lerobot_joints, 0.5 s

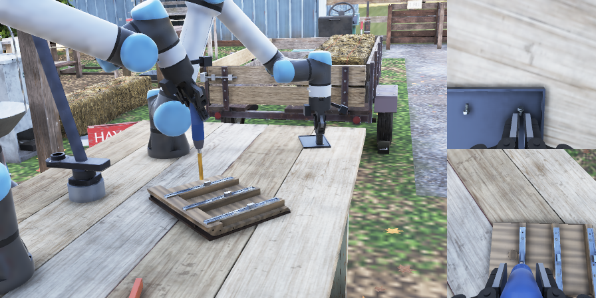R joints 44 -3 118 140 86 -9, 331 56 244, 25 34 -91, 81 -59 0, 32. L joints -33 21 117 137 90 165, 566 586 32, 0 -1 -100, 30 -95 0, 5. Camera 804 -1100 524, -32 90 -30, 95 32 -5
{"right_j1.pos": 44.4, "right_j2.pos": -2.6, "right_j3.pos": 117.8, "right_j4.pos": 139.7, "right_j5.pos": 86.0, "right_j6.pos": -8.7, "right_grip.pos": 37, "left_j1.pos": -32.9, "left_j2.pos": 20.7, "left_j3.pos": 116.7, "left_j4.pos": 137.3, "left_j5.pos": 89.9, "left_j6.pos": 164.7, "left_grip.pos": 6}

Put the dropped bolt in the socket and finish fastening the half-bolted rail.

{"right_j1.pos": 44.4, "right_j2.pos": -2.6, "right_j3.pos": 117.7, "right_j4.pos": 139.6, "right_j5.pos": 86.0, "right_j6.pos": -8.7, "right_grip.pos": 0, "left_j1.pos": -32.6, "left_j2.pos": 22.0, "left_j3.pos": 115.2, "left_j4.pos": 137.2, "left_j5.pos": 89.8, "left_j6.pos": 165.0, "left_grip.pos": 9}
